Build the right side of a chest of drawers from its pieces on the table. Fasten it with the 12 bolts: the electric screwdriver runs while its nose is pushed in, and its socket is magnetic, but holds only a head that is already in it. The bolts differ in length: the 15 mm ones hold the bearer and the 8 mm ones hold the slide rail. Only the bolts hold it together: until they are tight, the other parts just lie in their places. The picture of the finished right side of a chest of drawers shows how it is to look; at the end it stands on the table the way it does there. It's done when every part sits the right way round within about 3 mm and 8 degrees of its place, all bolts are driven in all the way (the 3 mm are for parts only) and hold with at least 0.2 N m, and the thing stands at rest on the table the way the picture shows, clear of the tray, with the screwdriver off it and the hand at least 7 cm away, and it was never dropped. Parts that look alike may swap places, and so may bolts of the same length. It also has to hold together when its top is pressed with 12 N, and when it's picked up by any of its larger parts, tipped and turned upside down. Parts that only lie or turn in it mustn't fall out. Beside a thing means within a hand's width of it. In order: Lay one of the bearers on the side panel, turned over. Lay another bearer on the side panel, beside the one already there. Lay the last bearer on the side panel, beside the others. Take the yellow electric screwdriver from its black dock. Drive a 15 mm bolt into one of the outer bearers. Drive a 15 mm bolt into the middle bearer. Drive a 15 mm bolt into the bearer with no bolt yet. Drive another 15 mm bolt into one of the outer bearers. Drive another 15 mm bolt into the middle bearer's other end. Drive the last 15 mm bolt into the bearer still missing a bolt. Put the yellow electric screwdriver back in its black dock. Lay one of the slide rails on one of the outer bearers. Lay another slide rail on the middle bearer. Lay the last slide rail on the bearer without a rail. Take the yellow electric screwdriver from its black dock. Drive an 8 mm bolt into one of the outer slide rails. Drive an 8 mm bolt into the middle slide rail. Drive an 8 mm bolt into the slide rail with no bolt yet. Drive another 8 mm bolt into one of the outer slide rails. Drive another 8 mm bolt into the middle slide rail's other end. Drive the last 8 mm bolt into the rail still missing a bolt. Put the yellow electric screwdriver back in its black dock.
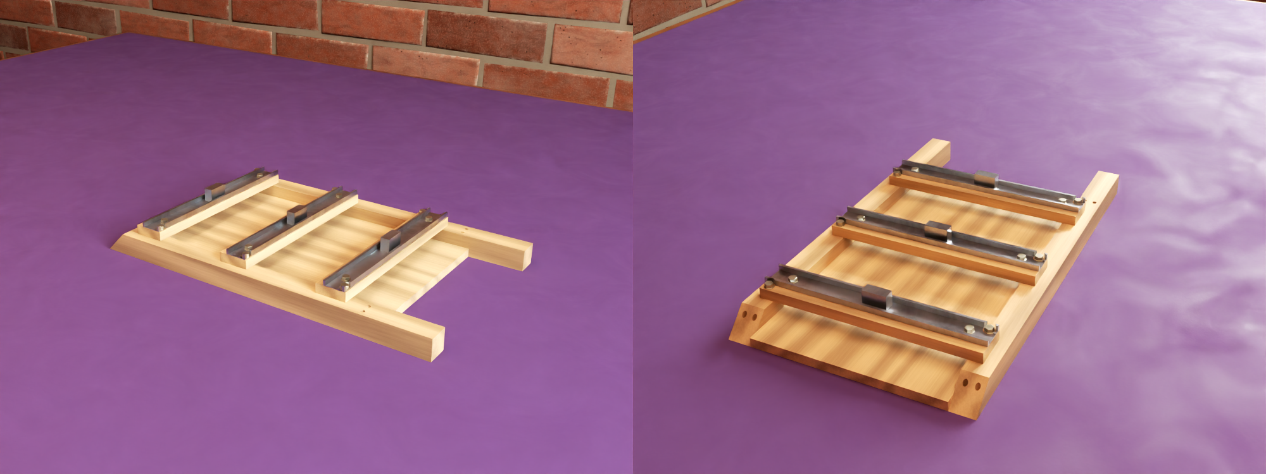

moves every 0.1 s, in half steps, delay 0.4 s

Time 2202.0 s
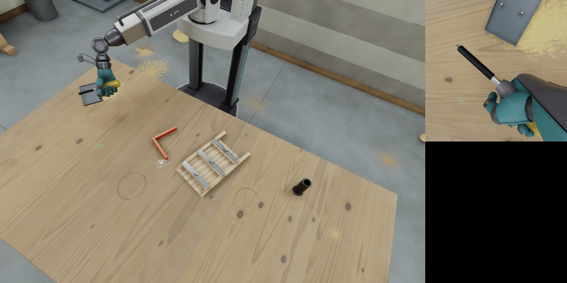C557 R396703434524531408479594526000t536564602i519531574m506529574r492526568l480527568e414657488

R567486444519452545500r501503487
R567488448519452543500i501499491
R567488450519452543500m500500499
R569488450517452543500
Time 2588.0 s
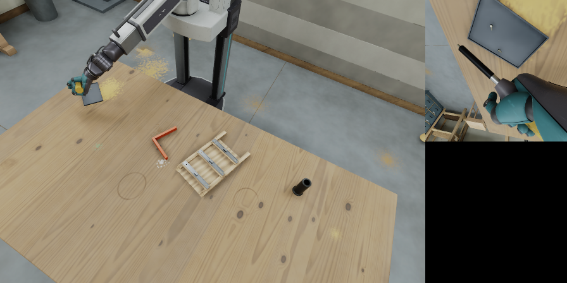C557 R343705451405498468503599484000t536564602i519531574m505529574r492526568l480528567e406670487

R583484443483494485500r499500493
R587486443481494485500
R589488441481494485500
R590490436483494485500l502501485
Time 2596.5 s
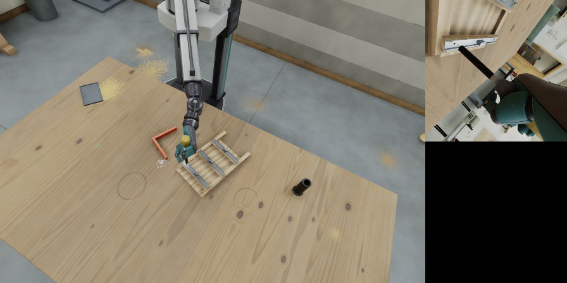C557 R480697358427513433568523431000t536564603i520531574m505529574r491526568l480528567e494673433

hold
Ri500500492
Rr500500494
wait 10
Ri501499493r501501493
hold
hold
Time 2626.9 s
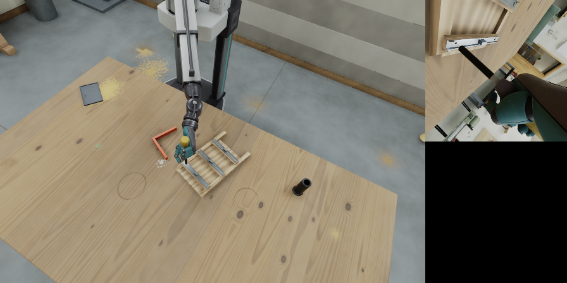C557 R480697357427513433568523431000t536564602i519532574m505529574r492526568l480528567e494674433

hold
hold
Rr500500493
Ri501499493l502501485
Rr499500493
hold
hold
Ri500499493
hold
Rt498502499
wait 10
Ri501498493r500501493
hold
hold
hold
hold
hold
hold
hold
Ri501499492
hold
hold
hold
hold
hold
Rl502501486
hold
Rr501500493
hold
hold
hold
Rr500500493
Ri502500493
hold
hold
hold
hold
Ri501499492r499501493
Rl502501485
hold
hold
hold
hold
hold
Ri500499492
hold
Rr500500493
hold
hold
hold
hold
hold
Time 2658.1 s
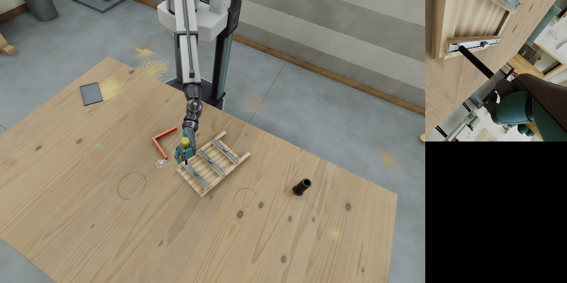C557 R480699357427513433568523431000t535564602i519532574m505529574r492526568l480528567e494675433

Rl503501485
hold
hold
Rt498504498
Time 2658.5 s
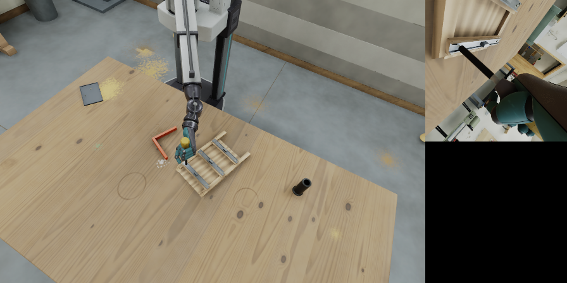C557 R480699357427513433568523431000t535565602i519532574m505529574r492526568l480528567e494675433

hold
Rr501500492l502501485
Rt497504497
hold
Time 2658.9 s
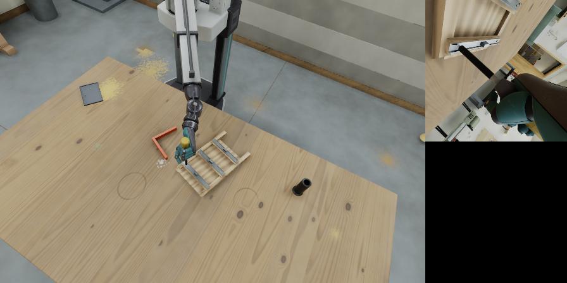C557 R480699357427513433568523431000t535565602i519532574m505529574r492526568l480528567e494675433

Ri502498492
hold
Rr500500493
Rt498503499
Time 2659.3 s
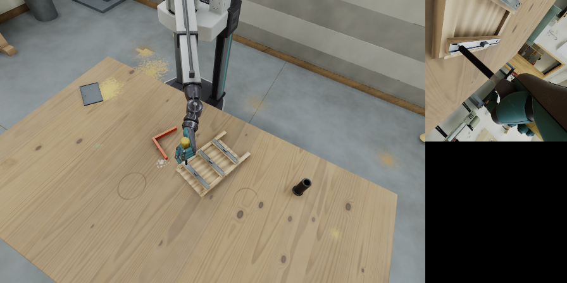C557 R480699357427513433568523431000t534565601i519532574m505529574r492526568l480528567e494675433

Rt499501500
Rt500500501
hold
Rr499501493
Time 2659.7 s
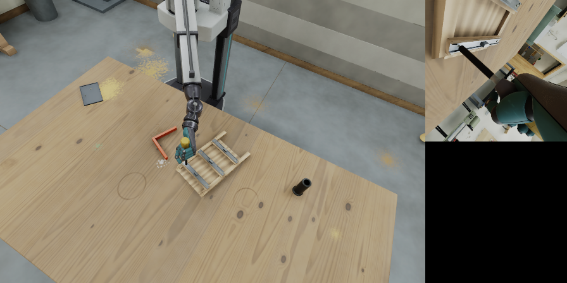C557 R480699357427513433568523431000t534565601i519532574m505529574r492526568l480528567e494675433

hold
hold
Ri501499492
hold
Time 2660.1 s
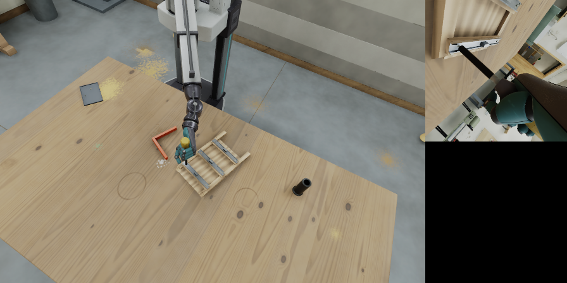C557 R480699357427513433568523431000t536564603i519531574m505529574r492526568l480528567e494675433

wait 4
Ri500499492
Rr500500492
hold
hold
R496498502
hold
hold
hold
Ri501499492
hold
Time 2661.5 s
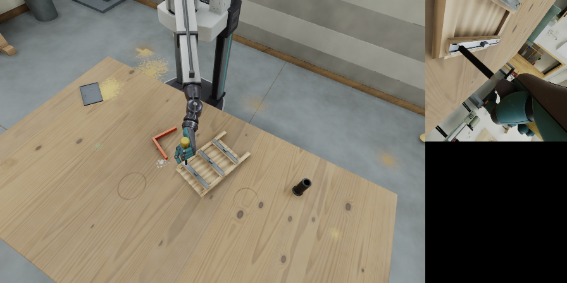C557 R480699357427513433568523431000t536564603i519531573m505529574r492526568l480528567e494675433

hold
Rr501501493
hold
hold
hold
hold
hold
Rr500500493
hold
Rr499500493
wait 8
Rr500501493
hold
hold
hold
hold
hold
Ri501500492
hold
hold
Rl502500485
hold
hold
hold
Ri501499492
hold
hold
hold
hold
hold
hold
Rl503501485
Rr501500492
hold
hold
hold
hold
Rr500500493
hold
hold
hold
Rr499501492l502501485
hold
hold
hold
hold
hold
hold
hold
Ri501498493
hold
hold
Rr500501493
hold
hold
hold
Ri501499492
hold
hold
hold
hold
hold
Rl502500485
hold
hold
hold
hold
hold
hold
Rl502501485
hold
Ri501500492
hold
hold
Rr501500492
Rl503501485
hold
hold
Rr500500493
hold
hold
hold
hold
Rr499500493
Rl502501485
Ri501499493
hold
Rr500501493
hold
hold
hold
hold
R498502502
R498506502
R498508500
R498510498
Rt498502499
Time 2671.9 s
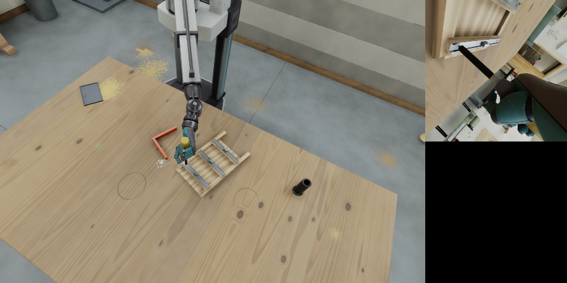C557 R480699357427513433568523431000t536564603i519532574m505529574r492526568l480528567e494676433

Rl502501485
hold
R498506500
hold
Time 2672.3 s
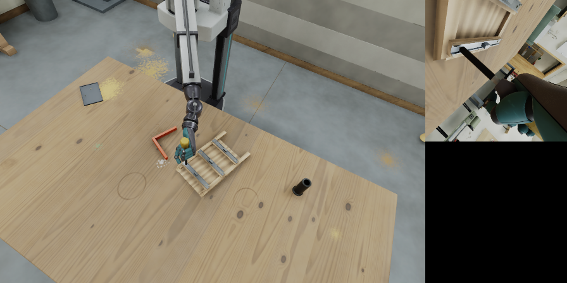C557 R480700357427514433568523431000t536564603i519532574m505529574r491526568l480528567e494676433

R498506500
R498506500i500499492
hold
R498506500
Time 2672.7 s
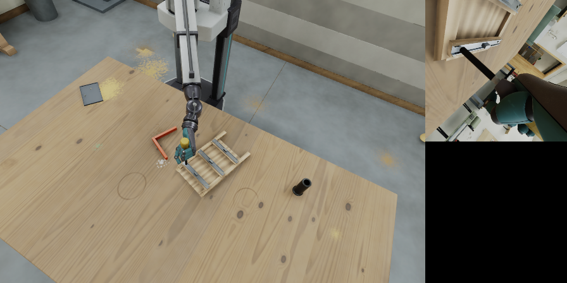C557 R480700357427514433569523431000t536564603i519532574m505529574r491526568l480527567e493676433

R498508500
Rr501501492
Ri501499492
hold
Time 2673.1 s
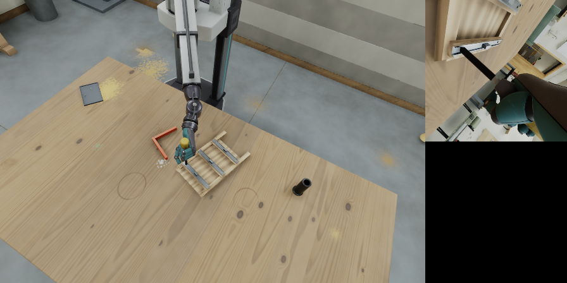C557 R479701357427514433569523431000t535564603i519532574m505529574r491526568l480527567e493676433

R498506500
hold
R498508500
hold
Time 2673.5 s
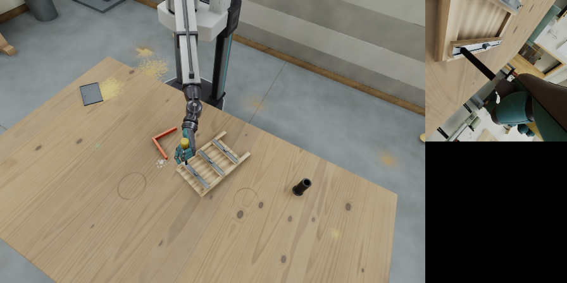C557 R479701357427515433569523431000t535564603i519532574m505529574r492526568l480527567e493677433

Ri502498492
Rl503501485
hold
R498506500r500501492
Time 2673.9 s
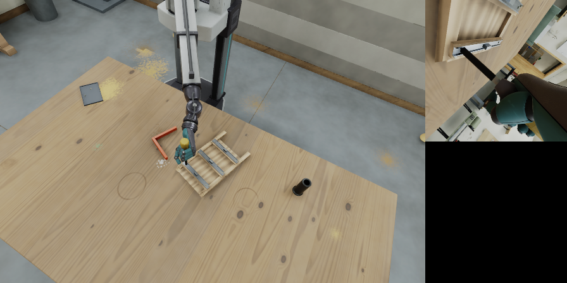C557 R479701357427515433569523431000t535564603i519532574m505529574r492526568l480527567e493677433

Ri501499492
hold
hold
hold
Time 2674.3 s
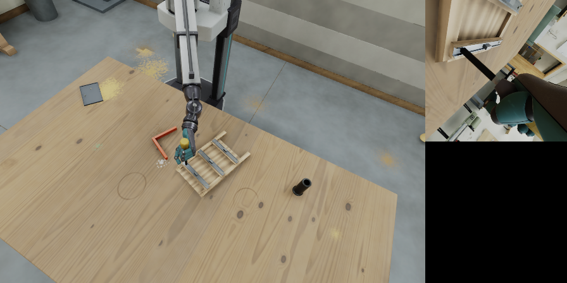C557 R479701357427515433569523431000t536564603i519531574m505529574r492526568l480528567e493677433

Rt498503498
Rt498502499r500500492
R498506500
Rt498502499
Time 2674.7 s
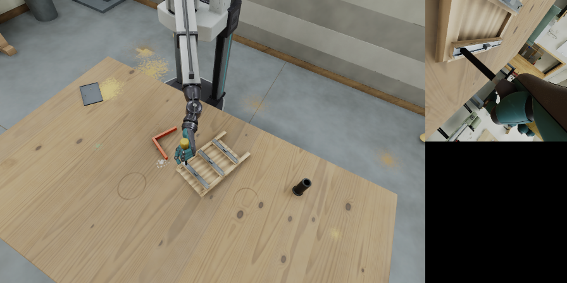C557 R480701357428515433569523431000t536563603i519531574m505529574r492526569l480528567e493677433

Rt498503498
R498508500
hold
Rt497503498m501501499l502501485
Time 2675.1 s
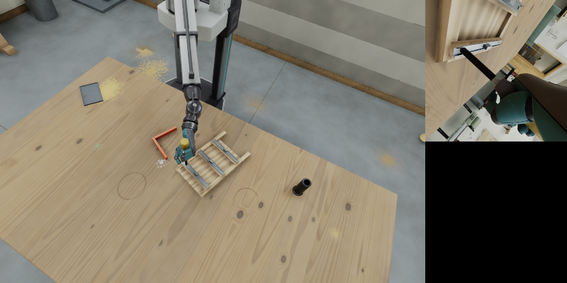C557 R479701357427515433569523431000t536564603i519531574m505529574r492526568l480528567e493677433

Rt497504498
hold
hold
Rt498502499
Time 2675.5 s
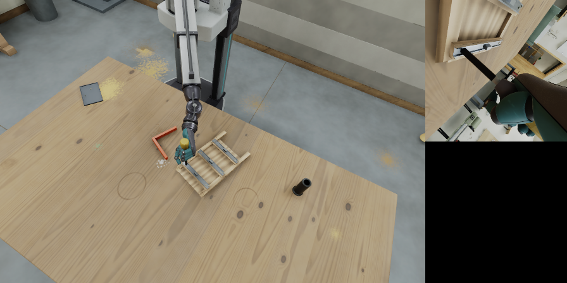C557 R479701357427515433569523431000t535564602i519531574m505529574r492526568l480528567e493677432

Rt499501500
R498508500i501500491l503501485
Rm499499500
hold
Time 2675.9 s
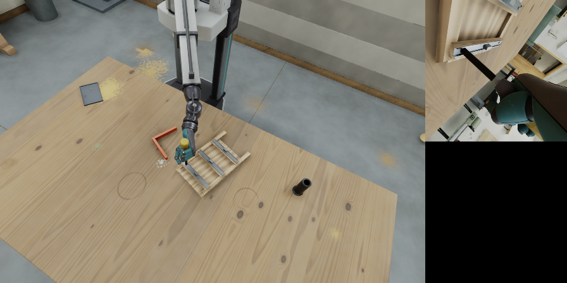C557 R479701357427515433569523431000t535565602i519531574m506529574r491526568l479527567e493677432

hold
Rm500500499
R498506500t498503499
hold
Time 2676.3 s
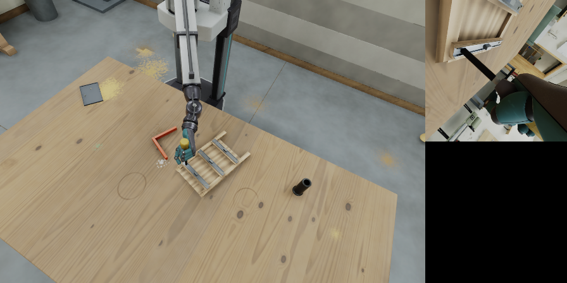C557 R479701357427515433569523431000t535564602i519532574m505529574r491526568l479527567e493677432

hold
Rt498502499
Rt499501499
hold
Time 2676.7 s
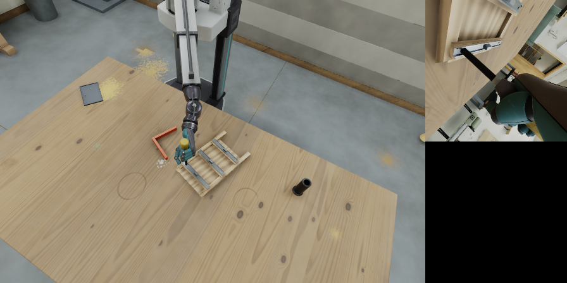C557 R479701357427515433569523431000t535564603i519532574m505529574r491526568l479528567e493677432

Ri501499491
hold
Rt498502499
Rt498503499
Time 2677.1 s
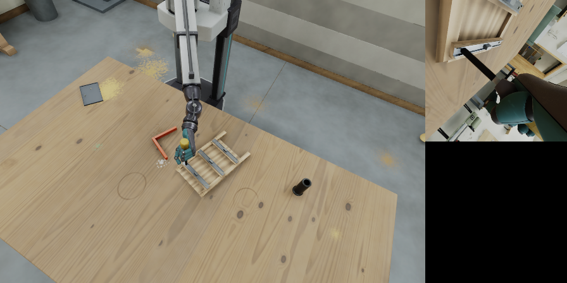C557 R479701357427515433569523431000t536564602i519532573m505529574r491526568l479528567e493677432

R498502500
R498494498
R506492492507500510500m501500500
R515498481515500519500t498502499
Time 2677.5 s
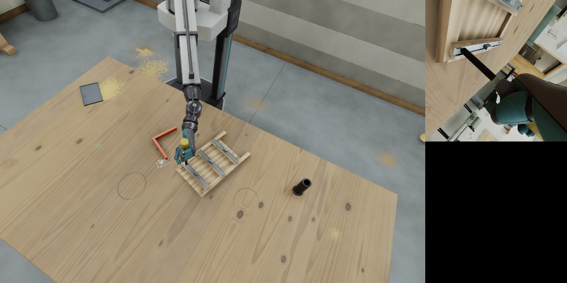C557 R479701357427515433569523431000t536564602i519532573m505529574r491526568l479528567e493677432

R523502475522500527500
R524506472526498527500r501501492
R524510470526498527500
R524512470526500527500
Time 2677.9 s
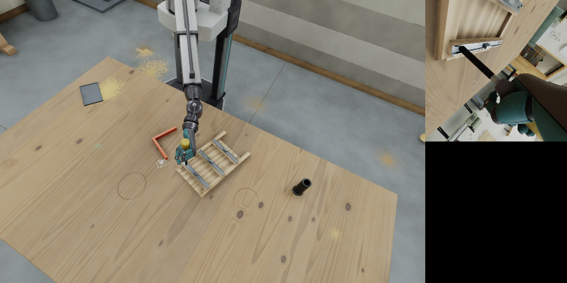C557 R481700355427514434567531432000t536564603i519532573m506529574r492526568l480528567e496675430

R517506479517500519500m499500500
R507498488507500510500t498503498
R502488494i501499492
R500484496t497503498
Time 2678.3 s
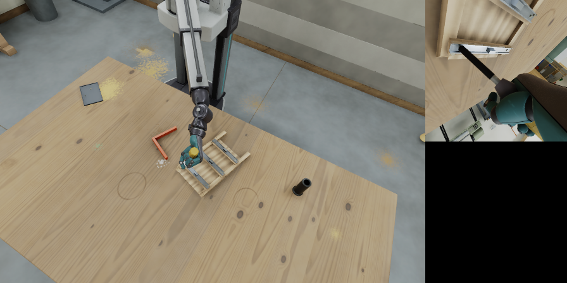C557 R487702350425512435559555441000t536564603i519531573m506529574r492526568l480528567e504672420

R500486498498500498500t497503498r500500492
hold
Rt497504499
Rr499500492
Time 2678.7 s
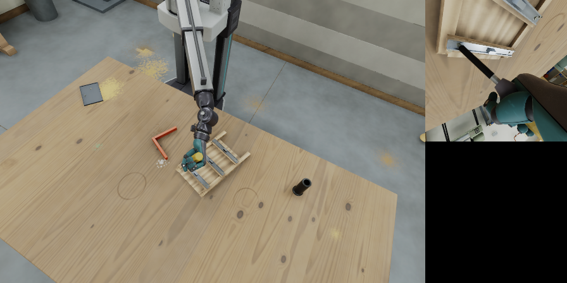C557 R488701348424510436556560443000t535564602i519531573m505529574r492526568l480528567e506670418

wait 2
Rt497504498
Rt497504497i502499492
hold
Rm501501500
hold
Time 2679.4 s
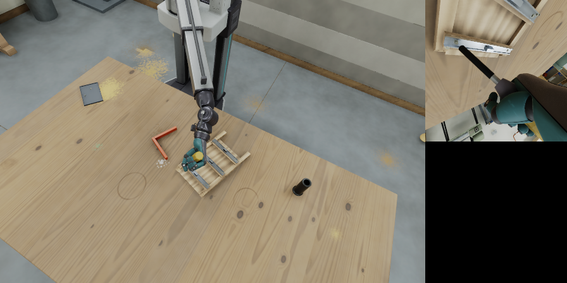C557 R488700348424510436557559443000t534565601i519532574m505529574r492526568l480528567e506670418

Rr500501493
hold
hold
hold
Rm499499500
hold
Ri501498492
hold
hold
hold
hold
Rr500500492
hold
Rt497504499
hold
hold
hold
hold
Rt498504497
hold
hold
Rt498504497
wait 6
Rt499503498i502498491
hold
Rt499503499
Rt498501500
Rt499500501
hold
hold
Ri501499492
hold
hold
hold
Ri500499492
hold
hold
Rt498502499l502500484
hold
Rt497503498
Rr500501493
Rt497503498
hold
Rt497503499
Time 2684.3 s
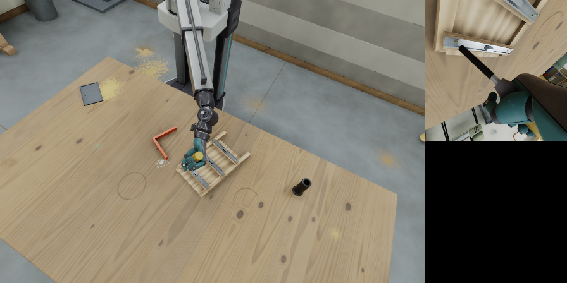C557 R488700348424510436557559443000t535564602i519531573m505529574r492526568l480527567e506670418

hold
Rl503501485
hold
Rt497504498
hold
hold
Ri502499492
hold
hold
hold
Rt498504498
hold
hold
Rt498504497
hold
hold
Rt497504498r499500492
hold
hold
hold
hold
Rl502501485
hold
hold
Rr500501493
hold
Rt497504499
hold
hold
hold
Rt497504497
hold
Rt498504497
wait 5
Rr500500492
hold
Rt498503498
hold
Rt499503498
hold
hold
Rl503501485
Rt498501500
Rt499500500
hold
hold
Rt498501500
Rr500501493
hold
Ri501498492
hold
Rl502501485
Ri500499492
hold
hold
hold
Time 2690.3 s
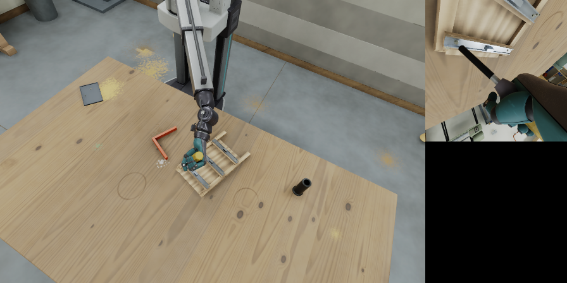C557 R488700348424510436557559443000t535564603i519531573m505529574r492526568l480528567e506670418

Rt498502499l502501486
hold
Rt498503499
hold
Rt497503499i501499492
Rt497503498
Rt497504498
hold
hold
Rl502501485
hold
Rt497504498
hold
Rr500500492
hold
Ri502499492
Rl503501485
hold
hold
Rt497504497
hold
hold
Rt498504498
hold
hold
Rl502501485
Rt498503499
Rt499501500
Rt499500500
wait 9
Ri501500492
Rr499501493
hold
hold
hold
hold
hold
hold
Ri500499492r500500492
hold
hold
hold
Rt498502499i501499492
hold
Rt498503499
hold
hold
hold
hold
Rt497503498
Rr501501493
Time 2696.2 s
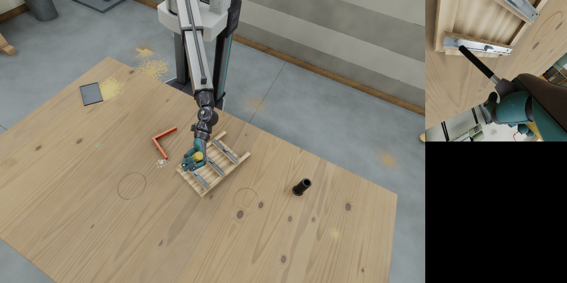C557 R488700348424510436557559443000t535565602i519532573m505529574r492526568l480528567e506670418

Rt497504498
hold
Ri502499492
hold
Rr500500492
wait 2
R496492502r499500492
R492474504500504500500
R483456513500508500500
R466452528498514498500i501498492
R447460545496522498500t497504498
R436472562494528500500
R430480572494532502500
